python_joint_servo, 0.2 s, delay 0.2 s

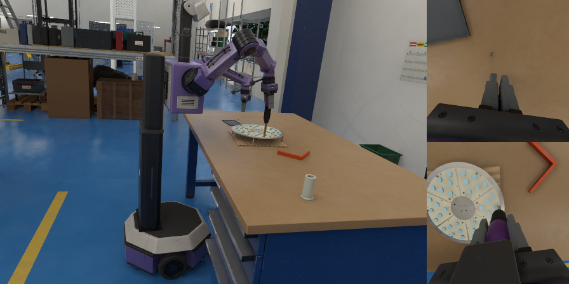R joints 147 35 39 112 -38 -74 74, 490 -176 231, 17 -1 -99, -3 -100 0, 35. L joints 106 42 39 53 -31 -81 3, 613 459 69, 0 0 -100, 32 95 0, 8. Torso joints 686. Base. Camera -311 -1701 523, 30 91 -29, 95 -29 8
right.servo_j([2.573, 0.609, 0.686, 1.948, -0.659, -1.295, 1.288])
right.gripper.move(0.035)
left.servo_j([1.859, 0.731, 0.688, 0.923, -0.545, -1.412, 0.053])
left.gripper.move(0.008)
torso.move(0.686)
base.move(0.000, 0.000, 0.000)

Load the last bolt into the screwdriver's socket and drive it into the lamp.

right.servo_j([2.573, 0.599, 0.692, 1.946, -0.652, -1.295, 1.294])
right.gripper.move(0.000)
left.servo_j([1.895, 0.741, 0.636, 0.971, -0.535, -1.371, 0.268])
left.gripper.move(0.009)
torso.move(0.685)
